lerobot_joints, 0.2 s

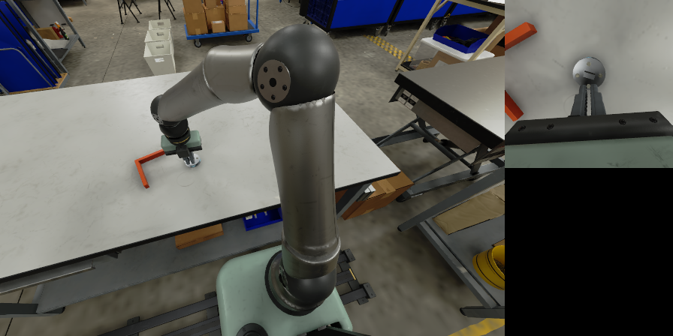R joints -1 22 36 108 -20 52 48, 466 239 39, 9 1 -100, -2 -100 -1, 6. Torso joints 306. Base. Camera 4 131 550, 58 -15 -80, -25 -97 0
{"j1.pos": -0.7, "j2.pos": 22.2, "j3.pos": 36.3, "j4.pos": 107.6, "j5.pos": -20.3, "j6.pos": 51.6, "j7.pos": 47.8, "grip.pos": 5, "t1.pos": 306.5, "forward.pos": 0.0, "left.pos": 0.0, "turn_left.pos": 0.0}

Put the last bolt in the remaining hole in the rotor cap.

{"j1.pos": -0.9, "j2.pos": 22.4, "j3.pos": 36.1, "j4.pos": 108.0, "j5.pos": -20.6, "j6.pos": 51.1, "j7.pos": 48.2, "grip.pos": 0, "t1.pos": 306.5, "forward.pos": 0.1, "left.pos": 0.2, "turn_left.pos": 0.0}
